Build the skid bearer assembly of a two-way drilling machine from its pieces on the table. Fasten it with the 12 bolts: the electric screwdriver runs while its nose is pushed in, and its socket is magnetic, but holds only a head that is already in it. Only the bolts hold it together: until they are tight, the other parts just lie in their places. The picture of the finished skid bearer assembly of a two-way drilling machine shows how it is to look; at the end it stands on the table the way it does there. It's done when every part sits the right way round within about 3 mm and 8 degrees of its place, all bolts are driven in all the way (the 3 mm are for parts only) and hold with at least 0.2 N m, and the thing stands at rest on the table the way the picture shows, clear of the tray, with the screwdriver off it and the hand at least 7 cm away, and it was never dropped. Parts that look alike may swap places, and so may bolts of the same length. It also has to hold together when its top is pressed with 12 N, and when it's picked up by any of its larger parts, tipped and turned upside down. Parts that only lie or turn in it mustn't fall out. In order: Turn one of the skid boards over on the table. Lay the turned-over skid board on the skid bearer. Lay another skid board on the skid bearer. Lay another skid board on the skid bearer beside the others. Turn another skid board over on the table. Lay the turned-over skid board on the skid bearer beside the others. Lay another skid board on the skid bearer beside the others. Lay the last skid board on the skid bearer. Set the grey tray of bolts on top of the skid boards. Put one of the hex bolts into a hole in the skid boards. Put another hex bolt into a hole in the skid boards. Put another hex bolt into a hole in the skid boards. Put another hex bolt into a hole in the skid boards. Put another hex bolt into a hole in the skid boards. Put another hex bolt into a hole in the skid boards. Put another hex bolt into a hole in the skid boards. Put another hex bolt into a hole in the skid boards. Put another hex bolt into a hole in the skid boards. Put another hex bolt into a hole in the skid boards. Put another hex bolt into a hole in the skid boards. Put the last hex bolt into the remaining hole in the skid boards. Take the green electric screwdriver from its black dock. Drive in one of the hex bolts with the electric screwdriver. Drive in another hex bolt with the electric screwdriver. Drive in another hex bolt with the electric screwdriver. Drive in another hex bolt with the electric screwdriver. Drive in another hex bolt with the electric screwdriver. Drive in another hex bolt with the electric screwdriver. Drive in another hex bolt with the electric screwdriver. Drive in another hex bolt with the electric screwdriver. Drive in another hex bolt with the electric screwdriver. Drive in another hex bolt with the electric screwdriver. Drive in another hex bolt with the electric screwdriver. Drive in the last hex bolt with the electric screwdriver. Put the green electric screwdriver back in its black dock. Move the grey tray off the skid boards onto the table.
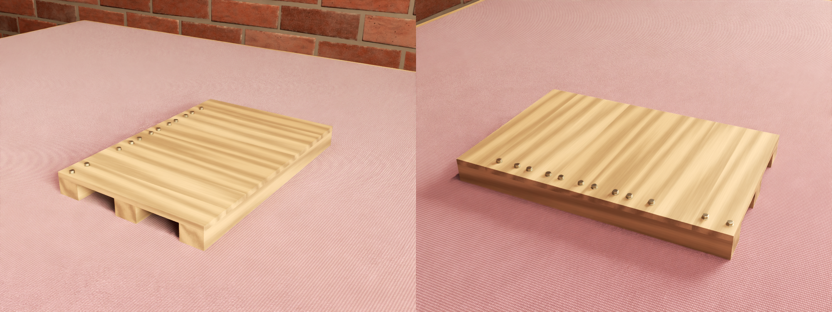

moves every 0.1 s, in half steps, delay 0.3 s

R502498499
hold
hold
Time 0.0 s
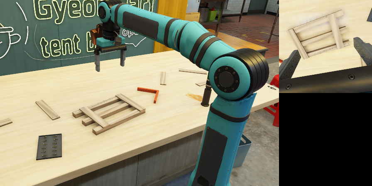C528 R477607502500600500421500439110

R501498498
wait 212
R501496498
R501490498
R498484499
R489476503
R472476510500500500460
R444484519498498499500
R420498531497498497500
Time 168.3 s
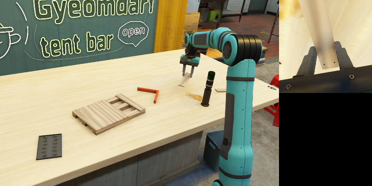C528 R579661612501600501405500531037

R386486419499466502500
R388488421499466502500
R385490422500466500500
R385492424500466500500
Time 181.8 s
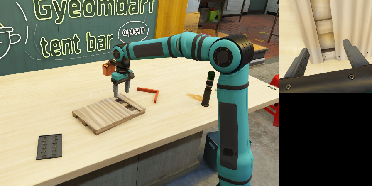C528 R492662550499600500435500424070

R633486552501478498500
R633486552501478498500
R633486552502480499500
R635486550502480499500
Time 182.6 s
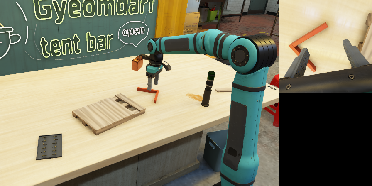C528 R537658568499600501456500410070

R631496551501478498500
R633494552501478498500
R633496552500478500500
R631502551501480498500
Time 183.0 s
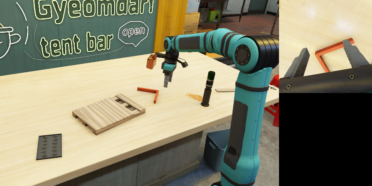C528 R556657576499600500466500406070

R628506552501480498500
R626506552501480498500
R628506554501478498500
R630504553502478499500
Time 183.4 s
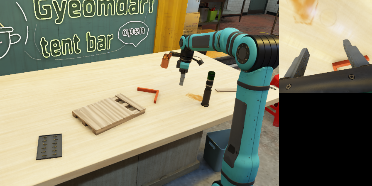C528 R577657585499600500478500402070

R631508551501478498500
R629510551501478498500
R627512550501480498500
R628514552501480498500
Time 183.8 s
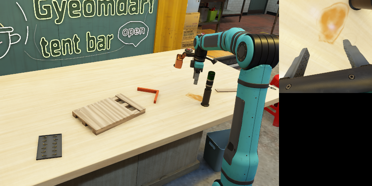C528 R598658594499600500490500400070

R630516553501480498500
R628522552501478498500
R623526549501480498500
R614532544501482498500
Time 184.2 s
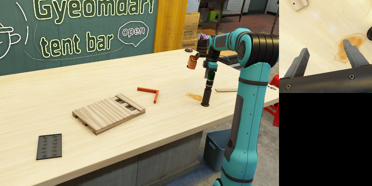C528 R619661603499600500502500400070

R599536533501484498500
R575536520
R548532508502492501500
R523522499
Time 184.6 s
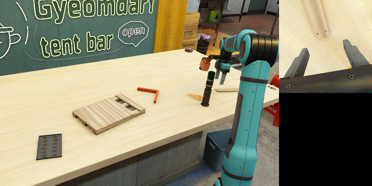C528 R639665611499600500513500401070

R507512498
R501504498501500498500
hold
hold
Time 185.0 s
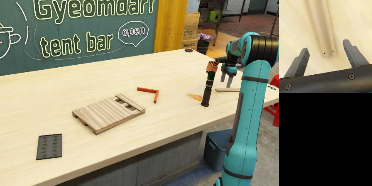C528 R647671613499600500518501402070

hold
hold
hold
hold
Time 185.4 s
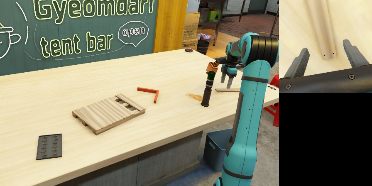C528 R648671613500600500518501402070

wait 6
R499498498500500500478
R499502496
R499510496
R497522495
R495530494
R495534496
R497530497
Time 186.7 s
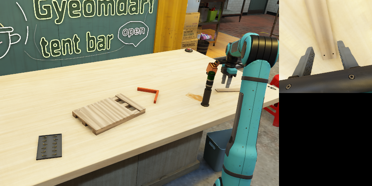C528 R647673613500600500518500402048

R498524499
R500516500
R501508498
hold
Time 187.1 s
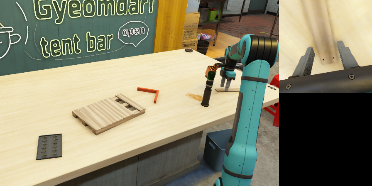C528 R647678613500600500518500402048

R499500496
hold
hold
hold
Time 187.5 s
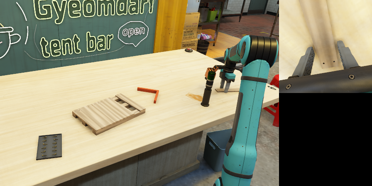C528 R647680613500600500518500402048

R501496498
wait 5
R499496498500502500474
hold
hold
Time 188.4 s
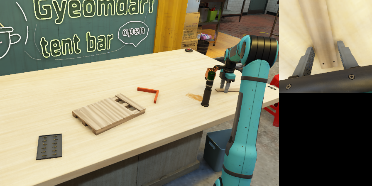C528 R647680613500600500518500402048

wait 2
R501492498
R498486499
R499476498
R499466498
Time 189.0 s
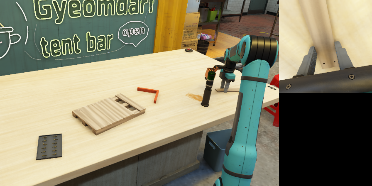C528 R647680613500600500517500401037

R499462496
R501466498
R501476498
R501488498
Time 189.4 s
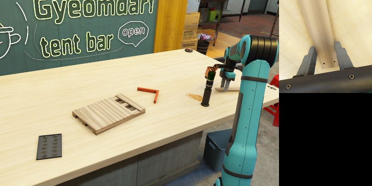C528 R647677613500600500517500401037

hold
hold
hold
hold
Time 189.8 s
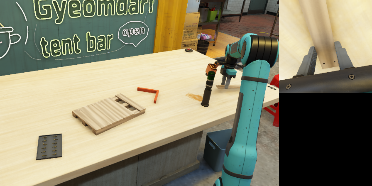C528 R647674613500600500517500401037

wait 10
R499496498
R492492498
R480488496500502500500
R458478494500506500500
R431470492500510500500
R405464489502514501500
R386462489502518501500
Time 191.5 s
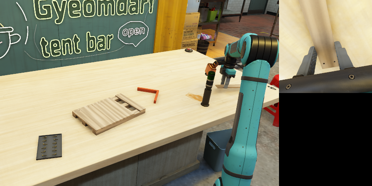C528 R644672613500600500516500401037

R374466488502520501500
R369470491500520500500
R368474488499520502500
R369474484499520502500
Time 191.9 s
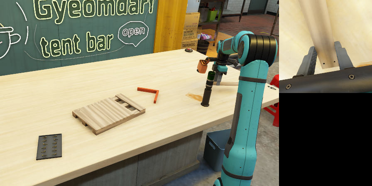C528 R627667611500600501507501400037

R368478480499520502500
R365480477500520500500
R366486475502522501500
R369488472502522501500
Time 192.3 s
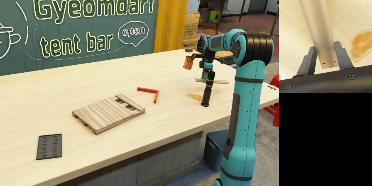C528 R606663609500600500495500400037

R369488470501522502500
R367486469499520502500
R365488464499520502500
R364490458499522502500
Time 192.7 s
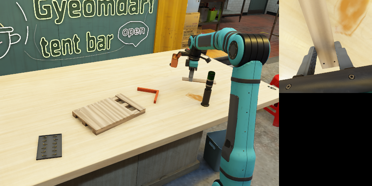C528 R584662605500600501483501402037

R369492451499522502500
R372492446499522502500
R377492445500522500500
R377492445500522500500
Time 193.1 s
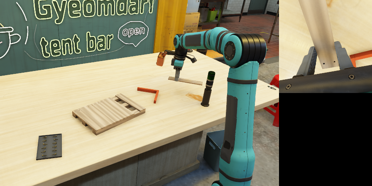C528 R562660599500600501471500404037

R378490441502522501500
R379490437501520502500
R382494434501520502500
R384498433499520502500
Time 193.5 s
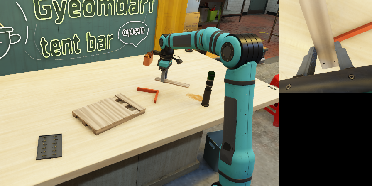C528 R539659588500600501457501410037

R384504434499522502500
R384506434500522500500
R387508431500522500500
R389508425500520500500
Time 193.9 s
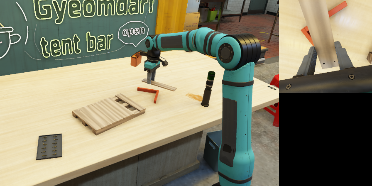C528 R522659579500600501448501414037

R392512420499520502500
R395518419499520502500
R400526423499520502500
R407534427499518502500
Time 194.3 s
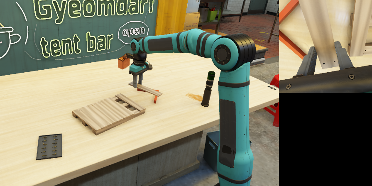C528 R504661567500600501438501421037

R424536438499516502500
R444538450499512502500
R468530468
R484522483
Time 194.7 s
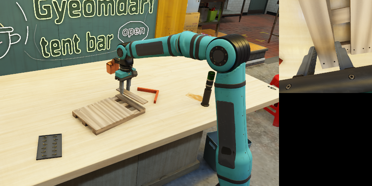C528 R488666555500600501430501429037

hold
hold
hold
hold
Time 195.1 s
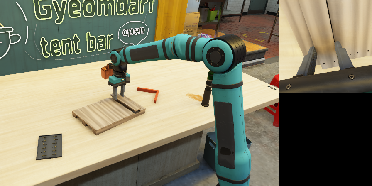C528 R483671551499600501428500431037

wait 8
R501500498
R501502498498502501500
R499504498494502505500
R499504498491502508500
R499504498491500508500
R499504498494500507500
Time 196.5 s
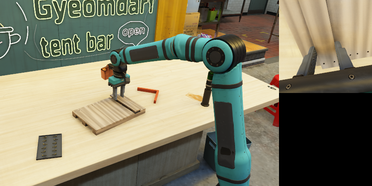C528 R483672551498600500427499431037

R501504498
R502502501
hold
R503498503
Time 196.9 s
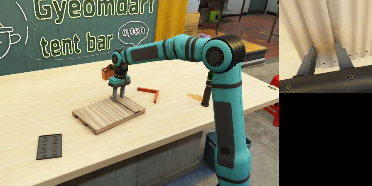C528 R483673551495600496428494431037

R503498503
R503500503
R502500501503500497500
R502500501506500493500
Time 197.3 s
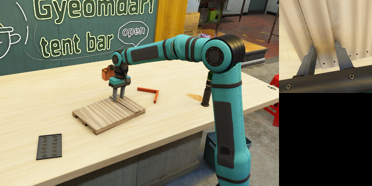C528 R483673551495600496427493431037

R500500500509500492500
R501498498508500494500
R501498498506500495500
R501498496
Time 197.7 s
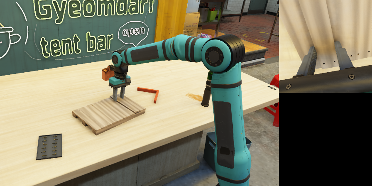C528 R483674551497600498427496431037

hold
R501500498
hold
hold
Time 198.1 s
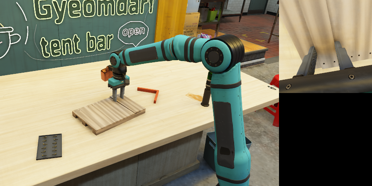C528 R483674551499600501427500431037

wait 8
R501498498500500500515
R501498498500500500507
hold
hold
hold
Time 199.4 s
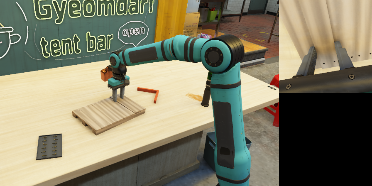C528 R483674551500600501427500431049

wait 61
R501496498
R502490499
R499480496
R492462485500502500500
R480450467500504500540
R467442442500508500540
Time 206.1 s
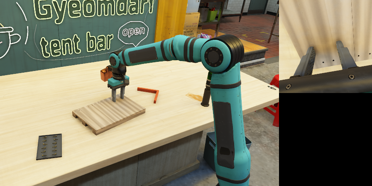C528 R483673551500600501427500431044

R452442421499510502540
R439446403500514500536
R430454392500516500500
R425464386500516500500
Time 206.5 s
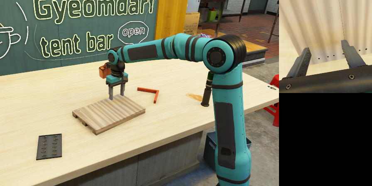C528 R478665543500600501425500434093

R426472382499516502500
R429478379499516502500
R432482376498516501500
R433488374498516499500
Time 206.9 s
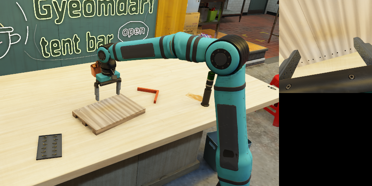C528 R468659528500600501420501440110

R432492376498516499500
R427494379500518500500
R424494382499518502500
R427494380499518502500
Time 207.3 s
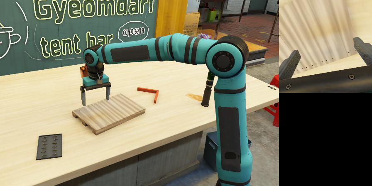C528 R456656507500600501415500448110

R429496379498516501500
R429498379498516501500
R427506380498516501500
R424514382499516502500
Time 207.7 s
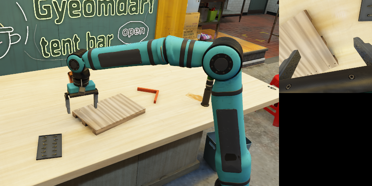C528 R444656488500600501410500457110

R426524384500516500500
R434534393500514500500
R442542408498512499500
R458542429498510501500
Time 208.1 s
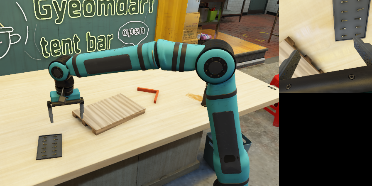C528 R432657468500600501406500465110

R474536453
R488524476499504502500
R497514489
hold
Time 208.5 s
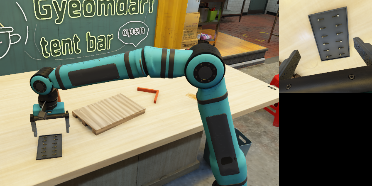C528 R422664453500600501404500472110

hold
hold
hold
hold
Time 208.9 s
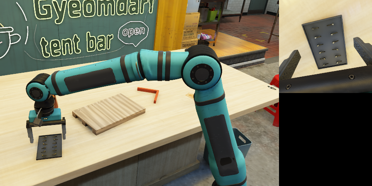C528 R421667451500600501404500473110

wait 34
R502498501
R501502504
R500508508
R498518514
R496530520
R495540526
R495546530
